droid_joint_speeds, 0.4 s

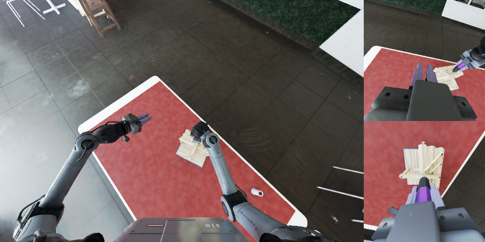R joints 0 -2 -16 94 -24 -95 -35, 404 -97 310, 0 0 -100, 97 -26 0, 31. L joints -4 45 -9 118 -43 -16 46, 480 190 504, 60 -60 -53, -71 -71 0, 13. Torso joints 777. Base. Head 0 69. Camera 216 0 1125, 36 0 -93, 0 -100 0

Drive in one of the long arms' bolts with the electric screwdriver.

[0.01, 0.01, 0.00, -0.03, 0.00, 0.03, 0.00, 0.77, 0.00, 0.00, 0.00, 0.00, 0.00, 0.00, 0.00, 0.86, 0.000, 0.000, 0.000, 0.000, 0.00, 0.00]
